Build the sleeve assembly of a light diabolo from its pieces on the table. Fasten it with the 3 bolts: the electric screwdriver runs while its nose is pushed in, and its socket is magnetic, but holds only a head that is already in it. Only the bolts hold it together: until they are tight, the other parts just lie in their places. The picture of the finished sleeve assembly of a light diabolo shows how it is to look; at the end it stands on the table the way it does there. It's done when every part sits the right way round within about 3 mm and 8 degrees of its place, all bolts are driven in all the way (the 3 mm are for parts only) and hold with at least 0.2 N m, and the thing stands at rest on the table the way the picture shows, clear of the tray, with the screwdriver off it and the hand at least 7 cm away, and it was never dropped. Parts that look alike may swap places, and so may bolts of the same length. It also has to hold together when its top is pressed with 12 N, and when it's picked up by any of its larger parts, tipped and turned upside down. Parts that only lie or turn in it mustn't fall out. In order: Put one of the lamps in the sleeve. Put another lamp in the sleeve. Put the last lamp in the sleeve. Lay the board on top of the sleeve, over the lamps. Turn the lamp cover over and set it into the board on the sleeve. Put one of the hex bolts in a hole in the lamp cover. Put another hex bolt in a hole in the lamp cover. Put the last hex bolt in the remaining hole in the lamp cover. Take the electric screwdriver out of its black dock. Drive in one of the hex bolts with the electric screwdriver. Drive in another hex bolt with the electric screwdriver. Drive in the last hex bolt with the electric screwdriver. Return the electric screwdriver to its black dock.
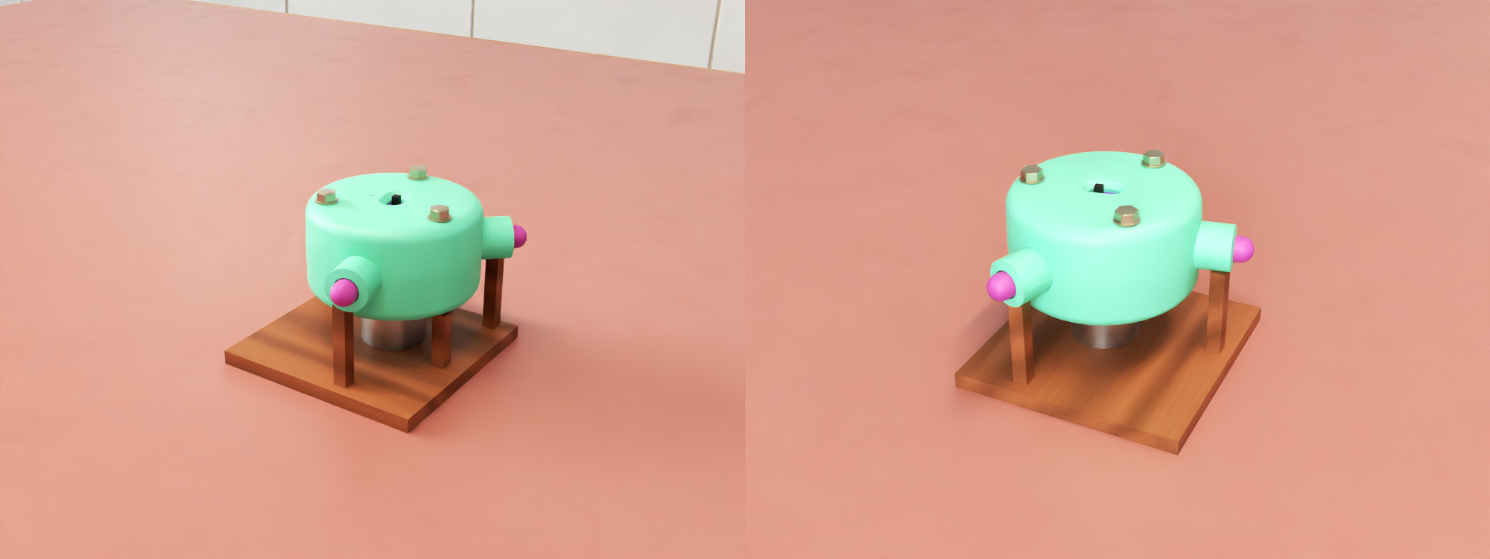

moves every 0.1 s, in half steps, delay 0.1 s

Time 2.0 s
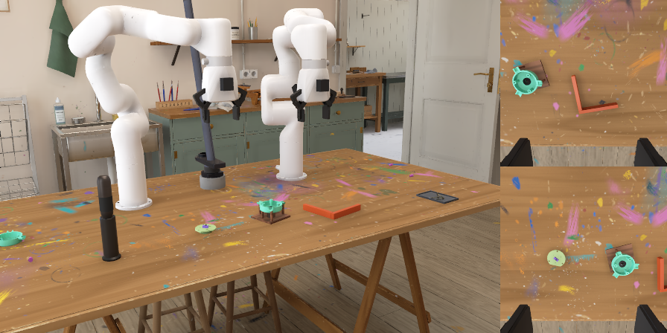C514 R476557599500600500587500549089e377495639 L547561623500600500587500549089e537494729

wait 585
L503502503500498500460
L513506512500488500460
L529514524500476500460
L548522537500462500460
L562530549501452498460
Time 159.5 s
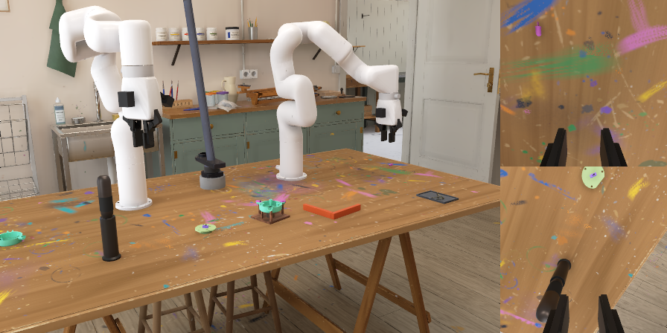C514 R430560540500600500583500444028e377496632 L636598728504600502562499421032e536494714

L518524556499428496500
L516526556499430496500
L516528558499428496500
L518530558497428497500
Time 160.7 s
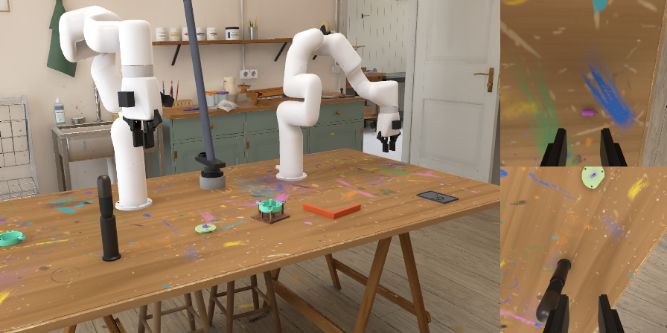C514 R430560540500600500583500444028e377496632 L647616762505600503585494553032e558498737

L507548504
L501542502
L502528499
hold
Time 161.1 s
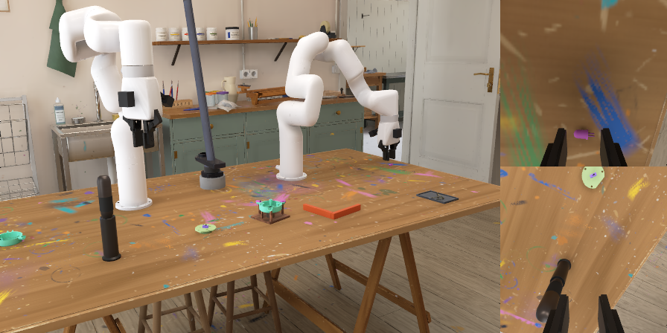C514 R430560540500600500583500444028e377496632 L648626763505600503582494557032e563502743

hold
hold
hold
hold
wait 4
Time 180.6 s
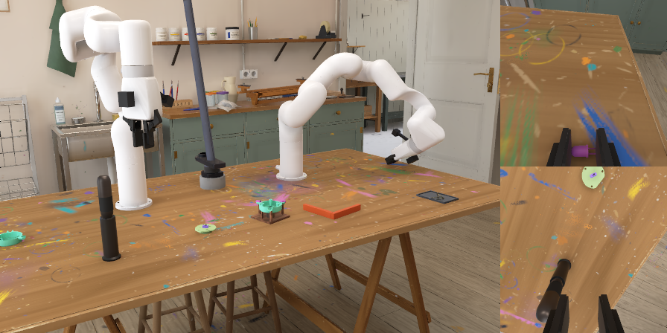C514 R430560540500600500583500444028e377496632 L650627762459554573585493553023e597524727

L494436490497502505500
L483436477490510514500
L474444458481518524500
L459468436470528536500
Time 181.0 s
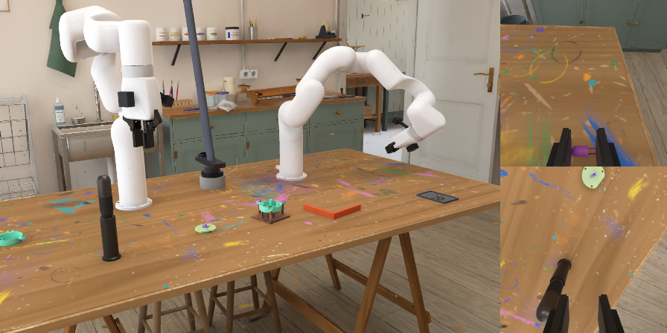C514 R430560540500600500583500444028e377496632 L648614758459556572587501549023e591517727

L447490424464534544500e468470498
L441502416461538548500
L437504415461540548500
L439502418459542547500
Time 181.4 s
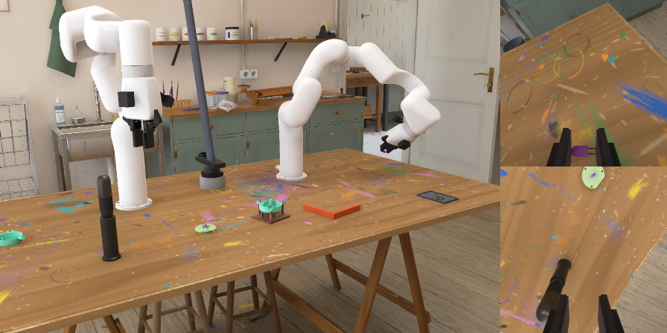C514 R430560540500600500583500444028e377496632 L636612741459561567589542517023e582509725

L438500420459542547500
L441496416457542545500e468478498
L440498414458544543500
L441498416458544541500
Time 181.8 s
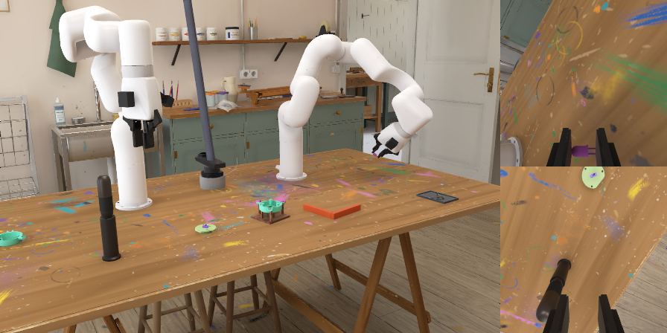C514 R430560540500600500583500444028e377496632 L625611726458566562574565481023e577505724

L442502414458546541500
L445502417458546541500
L444500413458548541500
L442498413459548537500e481490493
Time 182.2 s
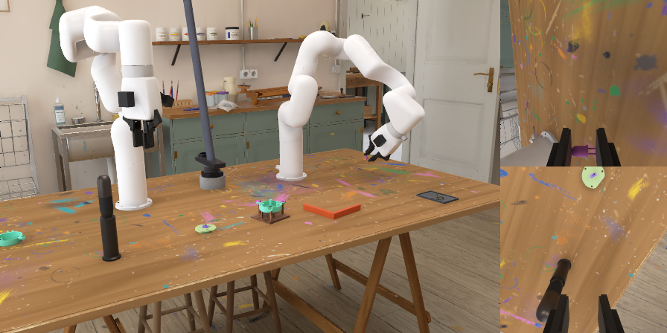C514 R430560540500600500583500444028e377496632 L613611709458571556540570441023e571502721

L440498412459548537500
L440500412460550535500
L442500414460550535500
L441500418458552534500
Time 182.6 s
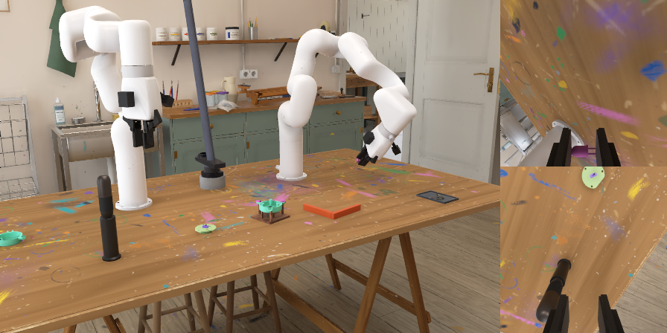C514 R430560540500600500583500444028e377496632 L600611691458575551497555416023e567500720

L441498425458552533500e485494496
L436498421458554533500
L437496417459554529500
L433496418459554529500
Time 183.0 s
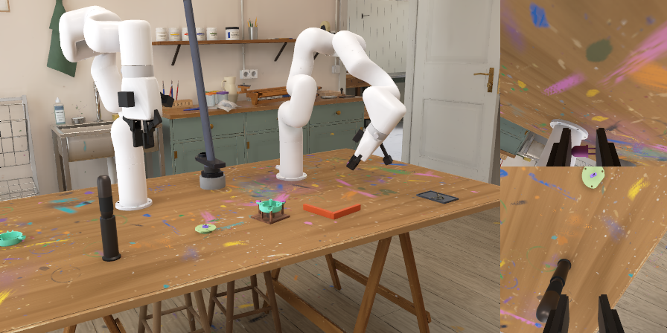C514 R430560540500600500583500444028e377496632 L586611673459580543450520416023e563499717

L430498422460554527500e495498497
L432498422457556528500
L433498425458556526500
L433502425458556524500e529512501
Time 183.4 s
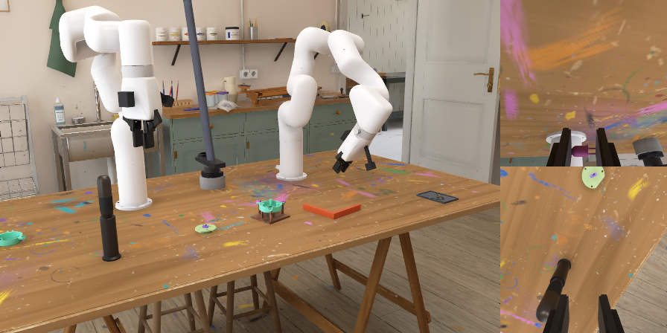C514 R430560540500600500583500444028e377496632 L574610659459583537423490437023e563499717

L429506425459558522500
L430506428461556521500
L428502427460558520500
L429500430460558518500e547528487
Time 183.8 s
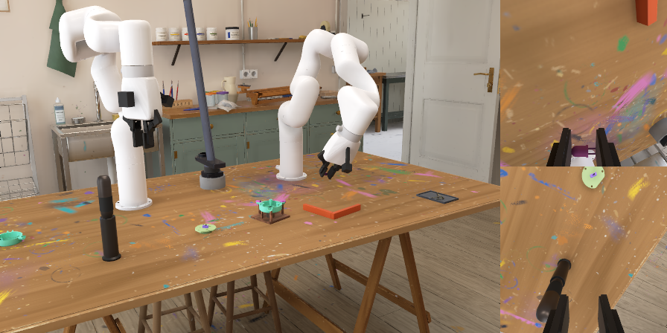C514 R430560540500600500583500444028e377496632 L559611644459586531409464480023e570502716

L430498428459560516500
L431498424459558514500
L430498422459560514500
L432502422462560513500
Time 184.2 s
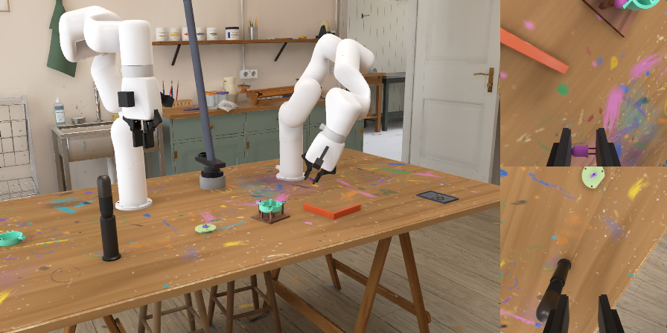C514 R430560540500600500583500444028e377496632 L545611629460589523416455530023e579508711

L432502422462560513500
L435500423462560511500
L439496424461560508500e519542445
L435496425459562508500
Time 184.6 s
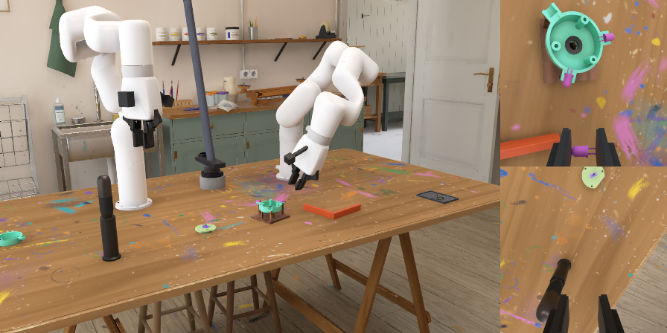C514 R430560540500600500583500444028e377496632 L531611613461590516443462573023e584516700

L430500426459562506500
L428500427462562504500
L433500431464558503500
L447508443468548502500
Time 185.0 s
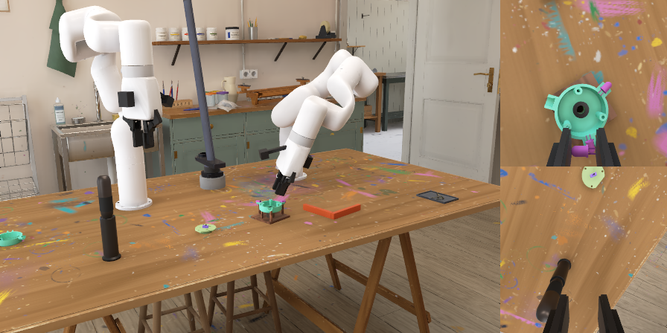C514 R430560540500600500583500444028e377496632 L517611598462592509484484597023e585524687

L458520454475540502500
L476530473484524500500
L491530487
L499520496498500501500
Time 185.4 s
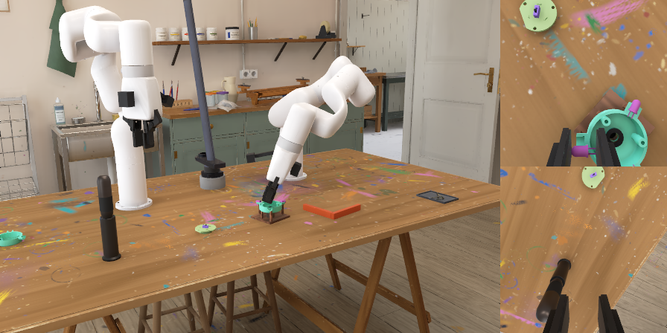C514 R430560540500600500583500444028e377496632 L509615590462593504508499600023e582530678

L498508499
hold
hold
hold
hold
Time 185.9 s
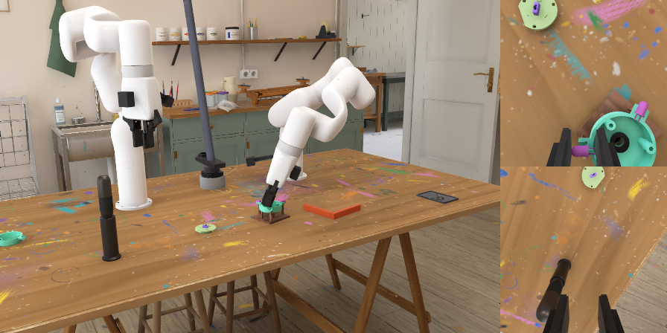C514 R430560540500600500583500444028e377496632 L509617590462592503508500600023e583532677

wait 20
L501504498
L501508498
L499510498
hold
hold
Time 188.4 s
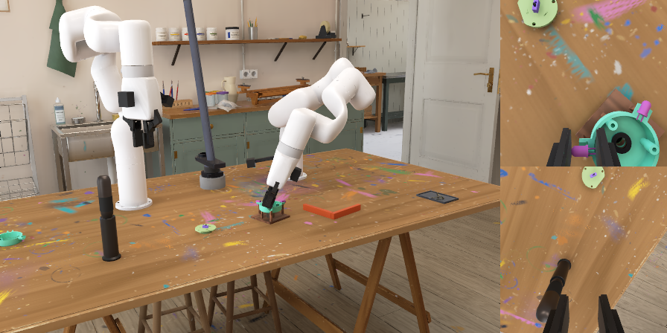C514 R430560540500600500583500444028e377496632 L509618590462592503507500600023e583532677

hold
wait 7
L501504498
hold
hold
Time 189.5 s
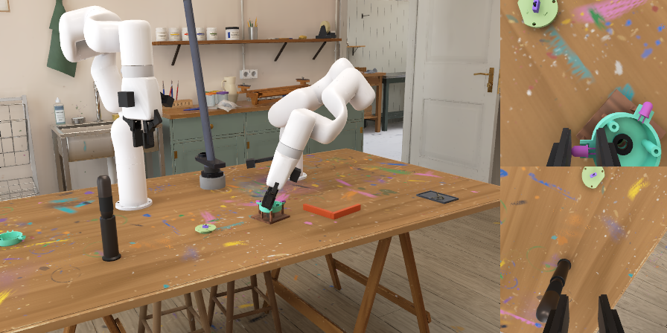C514 R430560540500600500583500444028e377496632 L509618589462592503508500600023e582532676

L500500500
L499502502
hold
hold
L501500502
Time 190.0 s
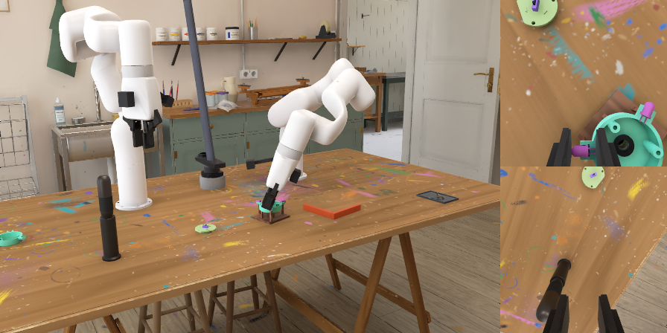C514 R430560540500600500583500444028e377496632 L509619589462592503508500600023e583533676

hold
L501502502
L500502500
L500504500
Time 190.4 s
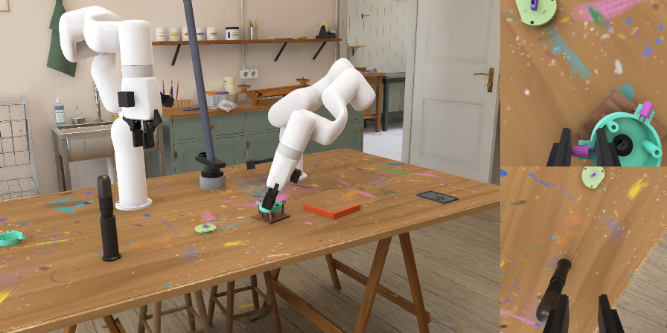C514 R430560540500600500583500444028e377496632 L509619590462592503508500600023e583532677

hold
L500502500
L500504500
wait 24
L500504500502500501514
L500504500499500502505
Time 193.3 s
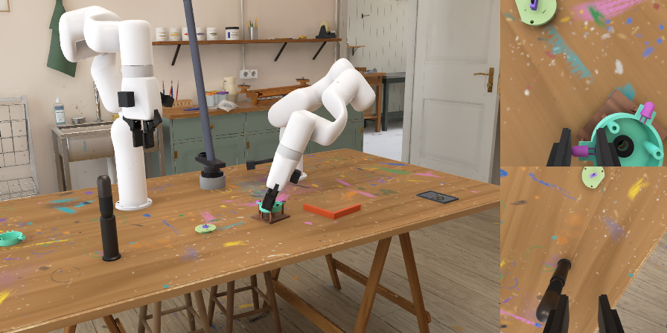C514 R430560540500600500583500444028e377496632 L509619590462592503508500600023e583533676

hold
L500502500500500500500
hold
hold
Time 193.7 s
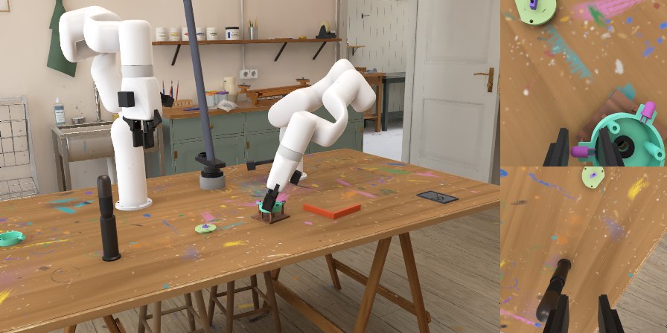C514 R430560540500600500583500444028e377496632 L509620590461592503508500600029e583533676

hold
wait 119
L500490500500498500492
L497472497502496499500
L489462493507482496500e487484501
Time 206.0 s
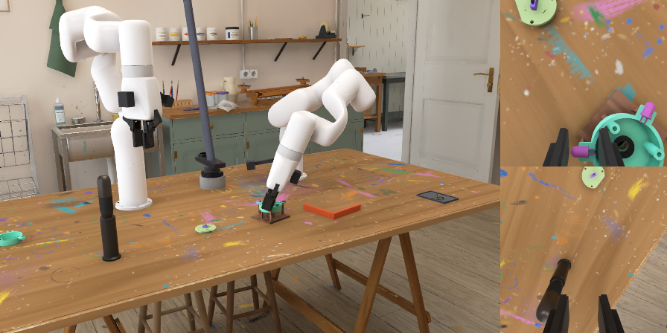C514 R430560540500600500583500444028e377496632 L509619590461592503507499600028e583533676

L476468490514462493500
L467484491521446491500
L463492490523438490500
L468500489523436490500
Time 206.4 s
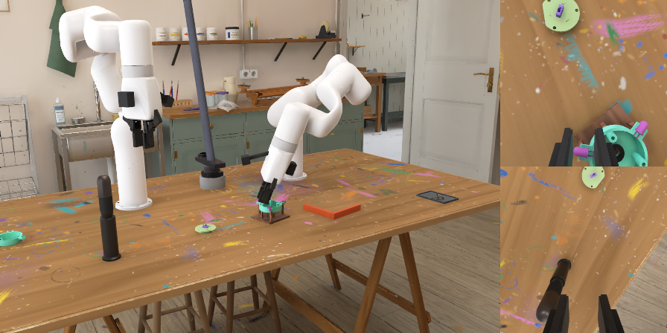C514 R430560540500600500583500444028e377496632 L505613588464593503484490598021e578528675

L468502489521434489500
L463500490520434489500
L459500491520434489500
L461500490517434490500
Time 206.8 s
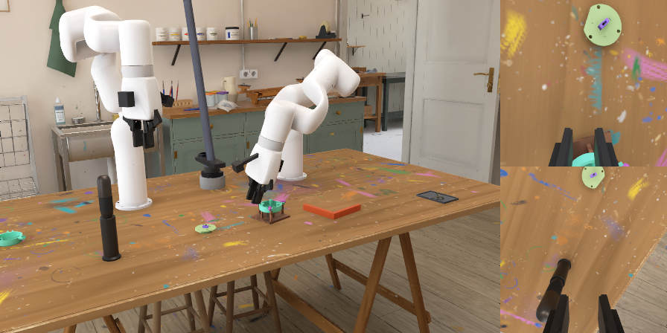C514 R430560540500600500583500444028e377496632 L498613586470595503441479578021e567523672

L462498488515434489500
L461500490515432489500e452492487
L464500488515432489500
L468500488513432489500
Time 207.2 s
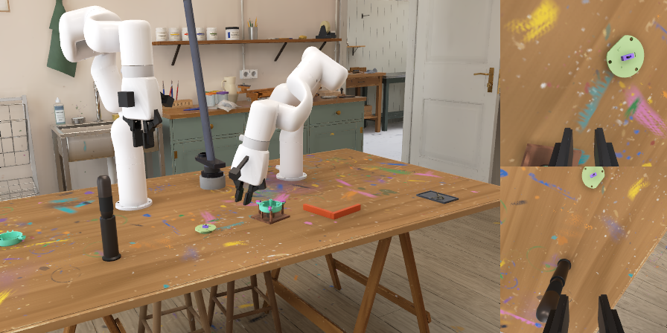C514 R430560540500600500583500444028e377496632 L489613584476597502411477539021e556520669

L463496490511432488500
L463498492511432488500
L463498490511432490500
L464500488509432490500
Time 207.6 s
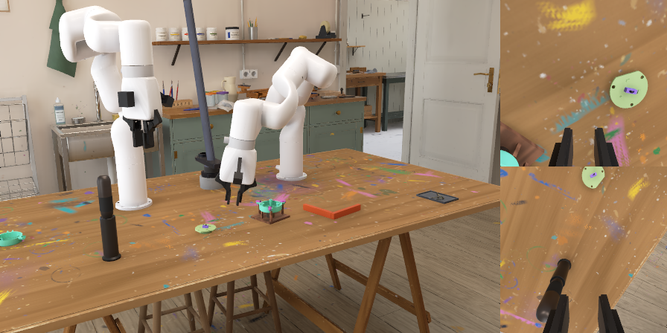C514 R430560540500600500583500444028e377496632 L482613582483599502402483490021e545520667

L464502488507430489500
L464504488507432489500
L466502487505432489500
L464498488504432491500e457516491
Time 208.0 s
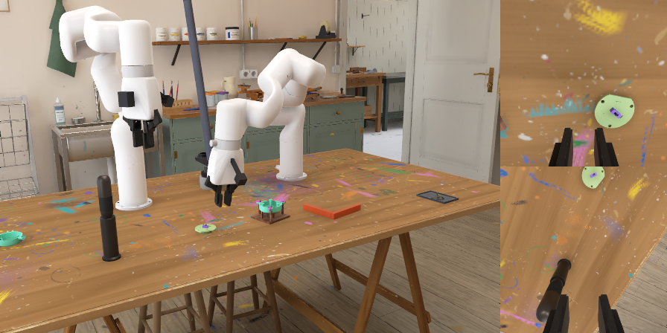C514 R430560540500600500583500444028e377496632 L474613579490600501421493439021e533522665

L461498490503432490500
L466506487503432490500
L462512488501434490500
L471526490500446492500
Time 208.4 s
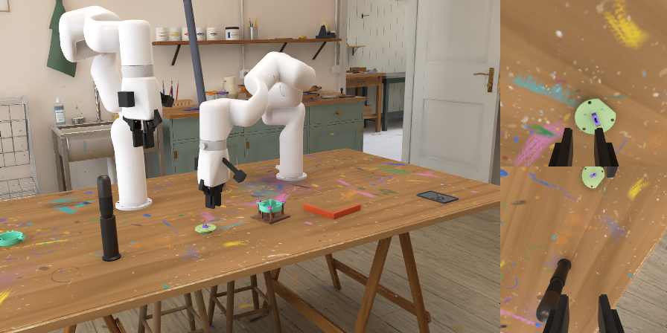C514 R430560540500600500583500444028e377496632 L467613577496600500453498412021e526524663

L479538494499464496500
L493544496499482498500
L494544498
L494528500
